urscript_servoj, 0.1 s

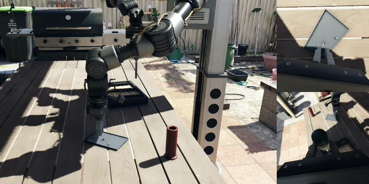R joints 83 9 -106 127 -28 -32 -83, 324 129 300, 3 77 -64, 100 -3 0, 36. L joints 45 50 -58 58 -71 -20 78, 488 521 40, 0 0 -100, 15 99 0, 13. Torso joints 852. Base. Camera 407 1458 543, -7 -94 -34, -100 7 2
servoj([1.4542, 0.1597, -1.8431, 2.2159, -0.4952, -0.5652, -1.4531]) # right
rq_move(171) # right
servoj([0.7907, 0.8737, -1.0160, 1.0192, -1.2394, -0.3438, 1.3693]) # left
rq_move(225) # left
set_torso([0.852])
set_base([0.000, 0.000, 0.0000])

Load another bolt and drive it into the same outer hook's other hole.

servoj([1.4543, 0.1615, -1.8424, 2.2179, -0.4937, -0.5652, -1.4543]) # right
rq_move(194) # right
servoj([0.7763, 0.8517, -1.0247, 0.9753, -1.1992, -0.3474, 1.3503]) # left
set_base([0.000, 0.000, -0.0001])
